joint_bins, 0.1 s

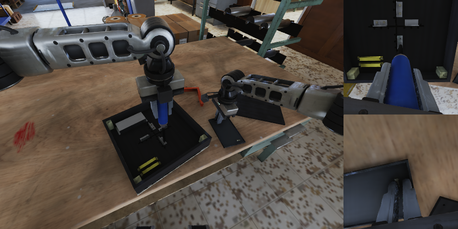R joints 70 32 -90 68 -102 74 -67, 529 -215 775, 0 0 -100, 97 25 0, 8. L joints 90 19 -89 98 -90 91 -82, 415 23 953, 0 0 -100, 33 -94 0, 31. Torso joints 402. Base. Head -1 48. Camera 119 -1 1273, 67 -1 -75, -1 -100 0

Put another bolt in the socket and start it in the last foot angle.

128 129 128 129 128 128 128 25 128 128 128 128 128 128 128 1 128 128 128 128 128 128
